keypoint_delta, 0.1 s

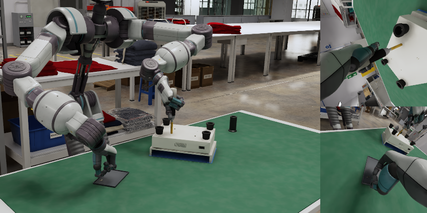R -205 683 1447, -4 100 2, 49 0 87, 0, tips 24 48 133, 28 68 135, 9 54 88. L 136 475 1790, 88 47 10, 3 -26 96, 0, tips 85 -118 98, 31 -49 98, 7 -50 89. Base. Camera 715, 1 26 97, 100 -3 0

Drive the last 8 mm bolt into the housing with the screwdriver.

R502500503501500494500500505t500496500i499504500m500499504 L500500500501500500501500500t498500501i501499493m501498493 B500500500
